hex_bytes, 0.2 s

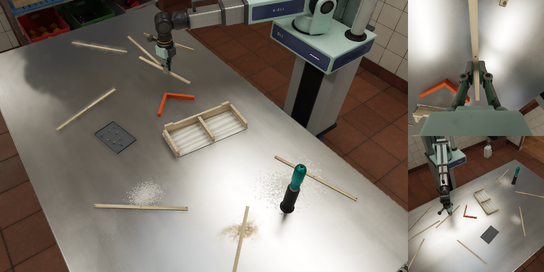R -166 934 1226, -1 100 0, 62 0 79, 11. Base. Camera 987, 0 75 66, 100 0 0

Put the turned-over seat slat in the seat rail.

6C87937127898406B7EDD800800800
